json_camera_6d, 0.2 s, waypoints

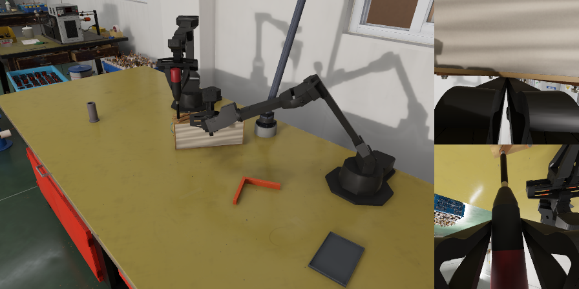R -150 -213 1145, -2 95 -30, 100 2 -2, 36. L -32 -109 1239, -7 -21 98, -100 4 -6, 0. Camera 664, 1 -86 -50
{"right": {"position": [-0.150, -0.213, 1.145], "rotation": [0.011, 0.304, 0.953, 1.000, 0.019, -0.018], "gripper": 0.036}, "left": {"position": [-0.032, -0.109, 1.239], "rotation": [0.022, 0.978, 0.207, -0.997, 0.035, -0.062], "gripper": 0.000}}

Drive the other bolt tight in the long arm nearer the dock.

{"right": {"position": [-0.150, -0.213, 1.145], "rotation": [0.012, 0.305, 0.952, 1.000, 0.018, -0.019], "gripper": 0.026}, "left": {"position": [-0.032, -0.109, 1.239], "rotation": [0.022, 0.978, 0.207, -0.997, 0.035, -0.062], "gripper": 0.000}}
